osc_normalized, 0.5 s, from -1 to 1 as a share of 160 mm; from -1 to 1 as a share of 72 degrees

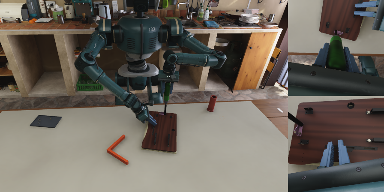R 428 51 791, 1 65 -76, 100 0 1, 12. L 344 132 950, 1 1 -100, -21 -98 -1, 32. Base. Camera 1277 -111 1543, -83 10 -55, 10 99 2

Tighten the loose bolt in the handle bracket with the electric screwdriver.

[0.000, 0.000, 0.000, 0.000, 0.000, 0.000, 0.79, -0.033, -0.090, 0.101, 0.000, 0.000, 0.000, 1.00, 0.000, 0.000, 0.000]
